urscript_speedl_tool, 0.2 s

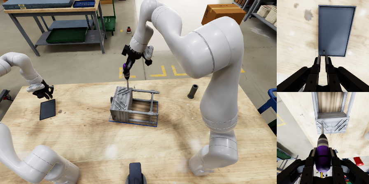R -60 489 563, -38 92 7, -19 -1 -98, 33. L -618 758 586, 2 100 0, -92 2 -39, 12. Camera 821, 0 77 63, 100 0 0

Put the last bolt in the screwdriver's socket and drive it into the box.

speedl(in_tool([0.000, 0.000, 0.000, 0.00, 0.00, 0.00]), a=5) # right
rq_move(190) # right
speedl(in_tool([-0.012, 0.007, 0.026, -0.06, 0.02, 0.05]), a=5) # left
rq_move(219) # left
